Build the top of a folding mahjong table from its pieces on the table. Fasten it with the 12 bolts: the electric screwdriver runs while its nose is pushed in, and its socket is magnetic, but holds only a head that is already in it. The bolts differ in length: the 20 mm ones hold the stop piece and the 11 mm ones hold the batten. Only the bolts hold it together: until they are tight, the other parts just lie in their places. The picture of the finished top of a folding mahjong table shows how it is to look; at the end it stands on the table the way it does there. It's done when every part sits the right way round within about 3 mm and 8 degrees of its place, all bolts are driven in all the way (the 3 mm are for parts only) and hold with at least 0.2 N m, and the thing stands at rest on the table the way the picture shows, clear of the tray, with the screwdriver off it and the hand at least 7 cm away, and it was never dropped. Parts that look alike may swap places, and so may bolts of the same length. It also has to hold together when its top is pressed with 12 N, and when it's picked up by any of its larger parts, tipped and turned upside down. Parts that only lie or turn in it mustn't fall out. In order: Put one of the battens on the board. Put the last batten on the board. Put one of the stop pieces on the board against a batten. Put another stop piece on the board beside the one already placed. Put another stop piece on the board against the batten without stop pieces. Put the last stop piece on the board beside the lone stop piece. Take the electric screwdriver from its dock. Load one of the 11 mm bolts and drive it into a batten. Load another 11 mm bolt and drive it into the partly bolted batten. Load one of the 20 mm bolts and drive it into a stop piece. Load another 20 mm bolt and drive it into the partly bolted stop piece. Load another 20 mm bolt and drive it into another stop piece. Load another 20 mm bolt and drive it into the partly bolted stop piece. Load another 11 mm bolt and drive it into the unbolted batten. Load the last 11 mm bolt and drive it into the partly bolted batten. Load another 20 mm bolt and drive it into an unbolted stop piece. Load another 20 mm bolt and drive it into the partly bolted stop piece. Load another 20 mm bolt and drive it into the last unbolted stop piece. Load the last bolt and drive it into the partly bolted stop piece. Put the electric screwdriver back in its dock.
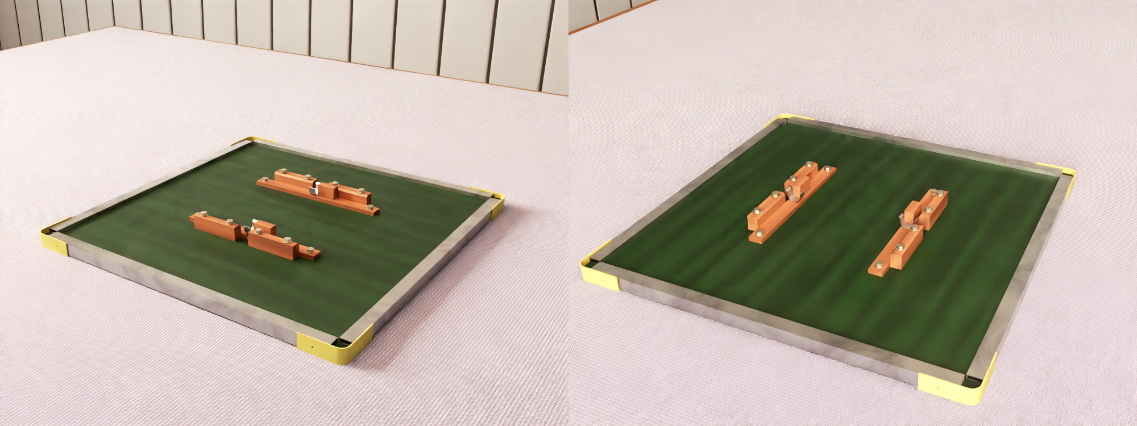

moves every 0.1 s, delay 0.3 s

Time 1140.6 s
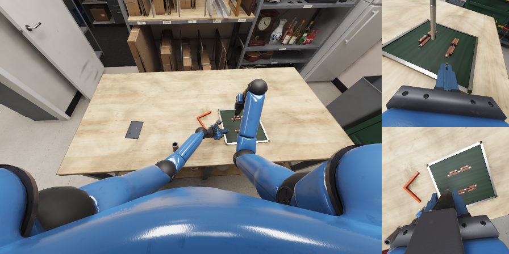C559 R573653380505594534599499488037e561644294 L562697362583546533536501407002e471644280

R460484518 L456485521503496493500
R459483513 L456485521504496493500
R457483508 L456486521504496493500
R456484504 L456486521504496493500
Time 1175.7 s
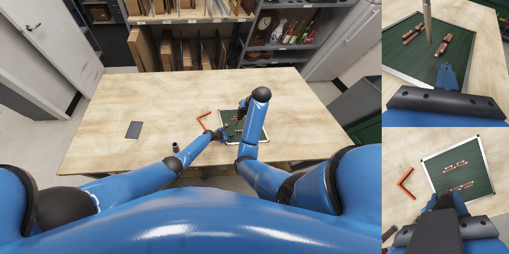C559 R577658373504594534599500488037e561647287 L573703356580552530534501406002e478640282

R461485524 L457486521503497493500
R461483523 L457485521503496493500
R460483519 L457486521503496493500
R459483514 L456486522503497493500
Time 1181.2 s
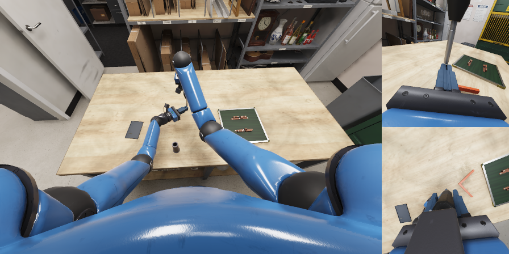C559 R494636398504594534599500488037e522620315 L495676395583507555555501417002e446644288

R502499496
R503500499
R503500501 L500498500500500499500
R501500502 L500498500
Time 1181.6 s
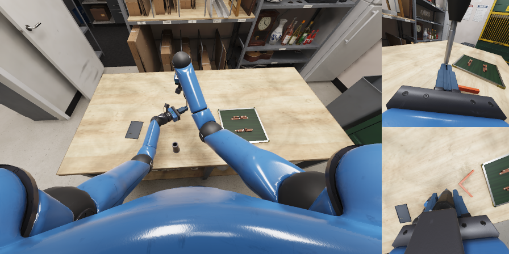C559 R494636397504594535599500488037e522620314 L495676395583507555555501417002e446644288

R499499502
R498500500
R499502498
R500503498
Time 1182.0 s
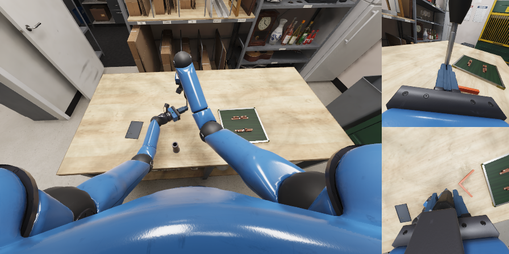C559 R494636398504594533599500488037e523620315 L495676395583507555555500417002e446644288

R500504499
hold
hold
hold
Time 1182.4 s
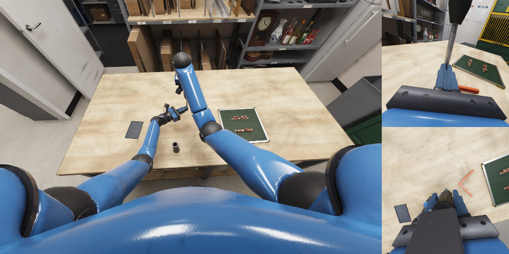C559 R494637398505594534599499488037e522620314 L495676395583507555555500417002e446644288

hold
hold
hold
R500500499
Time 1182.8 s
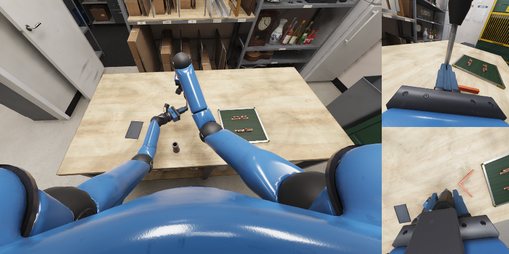C559 R494637398505594534599499488037e522620314 L495676395583507555555500417001e446644288

R500498499
hold
R500500500
hold
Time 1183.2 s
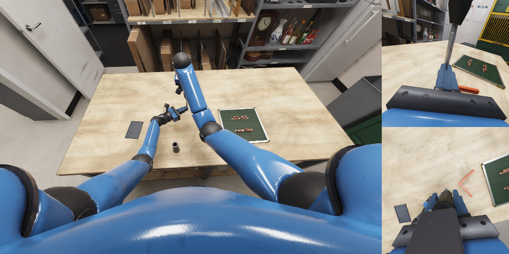C559 R494637398505594534599499488037e522620314 L495676395583507555555500417001e446644288

hold
hold
R500500499
hold
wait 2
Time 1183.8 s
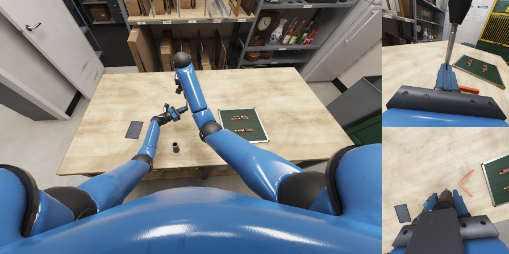C559 R494636398505594534599499488037e522620314 L495676395583507555555500417002e446644288

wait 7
L500499499501500500514
L500499499501500500511
hold
hold
hold
hold
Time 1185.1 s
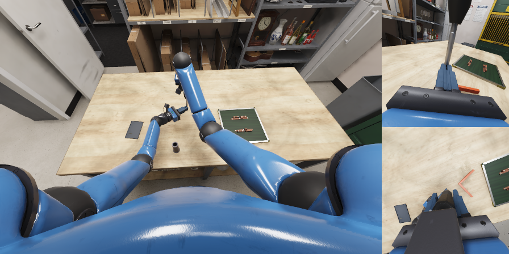C559 R494637398505594534599499488037e522620314 L495676395583507555555501417002e446644288

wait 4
R500497499 L499499499
R501495499 L496498497
R506493499 L492499494501500501500
R515493498 L486500492504501505500
R527497496 L481501491510502510495
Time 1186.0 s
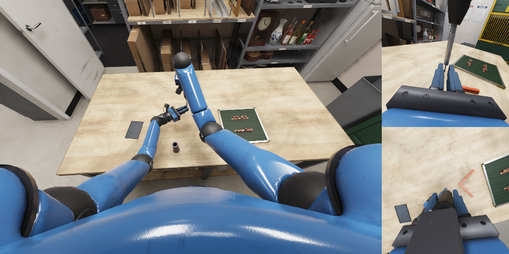C559 R494637398504594534599500488037e522620314 L495676395583507555555501417013e446644288

R538503495 L479503490516502516500
R545507494 L477505490521503521500
R548509493 L477507491524505525500
R548509493 L476507492526507527504
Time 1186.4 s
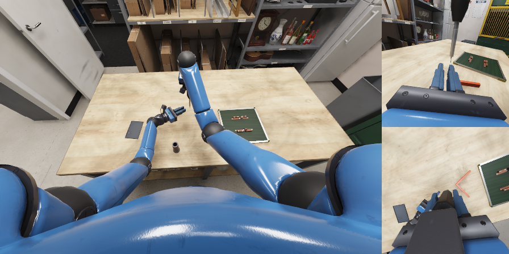C559 R501635397504594534599500488037e526622314 L489676392583509555553512416013e444646284

R547509493 L475507492525507528500
R546509493 L475507492524508528500
R547509492 L475507492524509528500
R547509492 L475507492523510528500
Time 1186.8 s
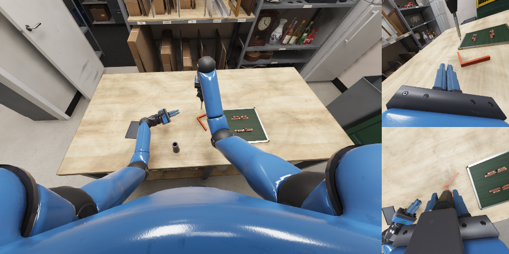C559 R521639394504594534599500489037e537630310 L478679388582520554534558426005e441648280

R547509492 L476508491522511528500
R547509490 L476508492521512528500
R546510487 L474507492520513528500
R545508485 L474506492519514528500
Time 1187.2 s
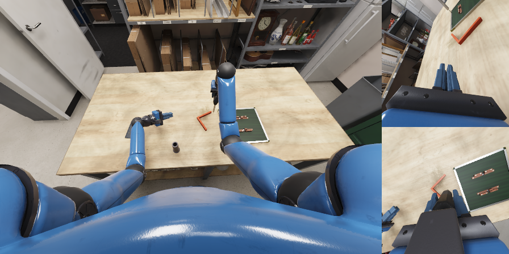C559 R540644391504594534599500488037e548636306 L468682385578533553499586448006e439649277

R545508484 L474507492518515528500
R545508483 L474507492516515527500
R544508483 L474508492515516527500
R544508484 L475508492513518527500
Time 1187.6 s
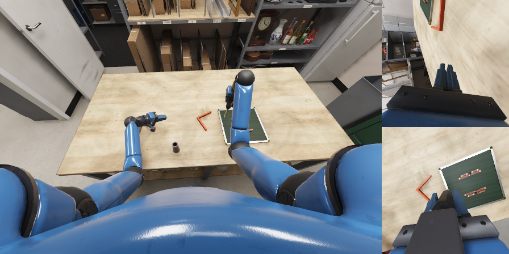C559 R563649386504594534599500489037e557640300 L455686381569551551448585487006e437650275

R544507484 L474507492512519526500
R544507484 L473506492511519526500
R545508484 L473507491509520526500
R541508485 L474507491507520525500
